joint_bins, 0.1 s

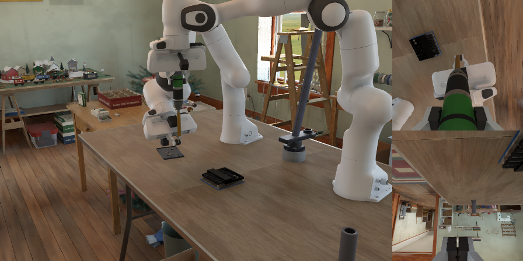R joints -22 28 51 126 66 28 -125, 566 -35 179, 4 79 -62, -100 4 0, 2. L joints 25 13 13 91 -3 76 -66, 564 -19 406, 0 0 -100, 97 -26 0, 35. Camera 1202 1146 635, -50 -82 -30, -85 52 -2

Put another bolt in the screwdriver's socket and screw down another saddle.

127 127 129 129 129 129 129 0 128 128 128 128 128 128 128 0
